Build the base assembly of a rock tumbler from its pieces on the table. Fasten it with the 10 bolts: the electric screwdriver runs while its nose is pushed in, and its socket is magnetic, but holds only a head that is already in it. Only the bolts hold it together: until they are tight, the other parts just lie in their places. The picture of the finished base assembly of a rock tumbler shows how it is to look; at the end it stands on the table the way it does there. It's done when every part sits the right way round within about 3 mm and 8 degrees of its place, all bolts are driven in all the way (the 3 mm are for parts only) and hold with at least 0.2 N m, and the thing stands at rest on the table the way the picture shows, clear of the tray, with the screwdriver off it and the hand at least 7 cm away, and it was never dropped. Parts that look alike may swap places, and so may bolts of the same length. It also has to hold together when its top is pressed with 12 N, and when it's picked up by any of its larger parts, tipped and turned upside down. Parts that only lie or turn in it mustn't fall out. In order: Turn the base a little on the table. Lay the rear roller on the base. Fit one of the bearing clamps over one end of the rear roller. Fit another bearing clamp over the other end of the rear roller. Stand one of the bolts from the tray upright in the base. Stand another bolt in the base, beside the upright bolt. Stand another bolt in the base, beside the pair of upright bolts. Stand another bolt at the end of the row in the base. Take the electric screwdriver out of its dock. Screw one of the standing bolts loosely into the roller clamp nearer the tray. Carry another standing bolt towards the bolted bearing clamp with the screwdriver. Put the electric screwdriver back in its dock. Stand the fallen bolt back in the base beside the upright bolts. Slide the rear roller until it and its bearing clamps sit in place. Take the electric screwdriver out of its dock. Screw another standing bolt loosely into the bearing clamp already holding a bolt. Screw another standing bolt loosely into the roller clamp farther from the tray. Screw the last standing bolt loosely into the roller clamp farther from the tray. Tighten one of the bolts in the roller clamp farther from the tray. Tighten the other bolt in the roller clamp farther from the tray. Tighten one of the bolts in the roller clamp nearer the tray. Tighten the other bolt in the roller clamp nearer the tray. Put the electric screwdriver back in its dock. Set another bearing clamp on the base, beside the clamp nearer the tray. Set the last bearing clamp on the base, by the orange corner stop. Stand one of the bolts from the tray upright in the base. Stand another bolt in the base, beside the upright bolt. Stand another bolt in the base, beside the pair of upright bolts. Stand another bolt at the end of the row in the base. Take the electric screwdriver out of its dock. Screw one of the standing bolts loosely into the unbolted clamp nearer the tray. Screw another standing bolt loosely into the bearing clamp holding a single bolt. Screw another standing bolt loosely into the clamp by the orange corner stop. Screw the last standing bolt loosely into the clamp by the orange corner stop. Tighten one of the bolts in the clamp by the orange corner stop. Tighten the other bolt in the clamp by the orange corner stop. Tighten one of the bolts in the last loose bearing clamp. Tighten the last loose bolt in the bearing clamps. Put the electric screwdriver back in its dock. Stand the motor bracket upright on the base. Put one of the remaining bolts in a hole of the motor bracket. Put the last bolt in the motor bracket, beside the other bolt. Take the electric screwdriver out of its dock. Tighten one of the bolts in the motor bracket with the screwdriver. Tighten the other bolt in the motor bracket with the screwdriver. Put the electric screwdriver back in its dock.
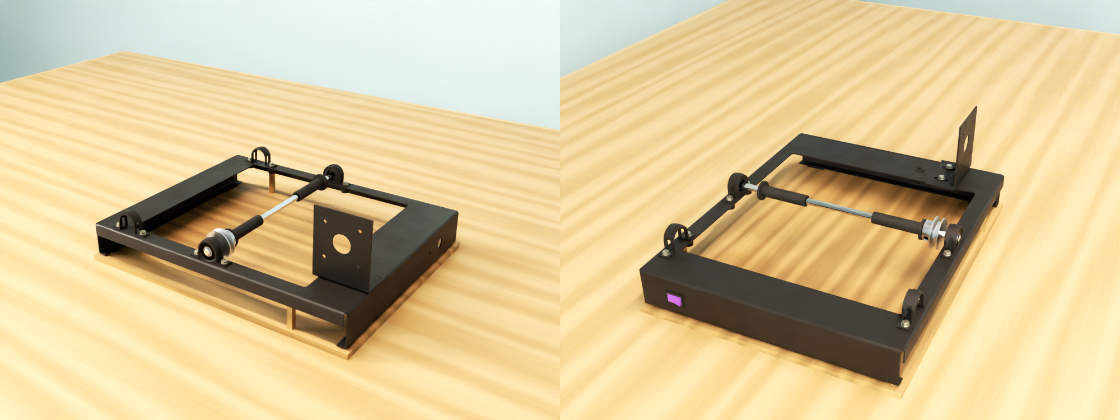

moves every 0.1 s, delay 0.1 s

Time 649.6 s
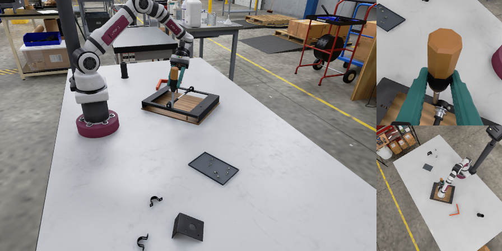C532 R484605500479559422402491520030

R500502500
R500502500
R500502500
R500503500
hold
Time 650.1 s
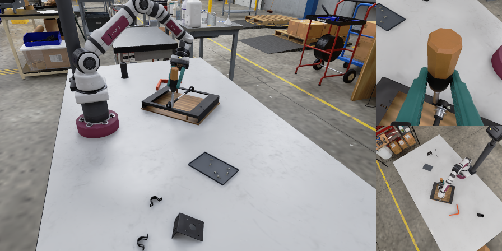C532 R484605501479559422402491520030

R500502499500500500500
hold
hold
R500502500
hold
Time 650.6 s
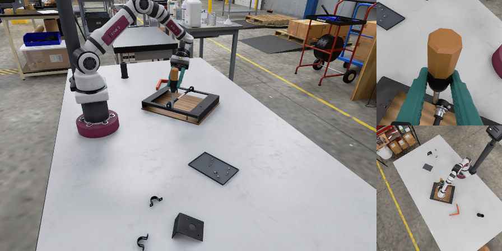C532 R484606501479559422402491520030

R500502499
R500503499
hold
hold
hold
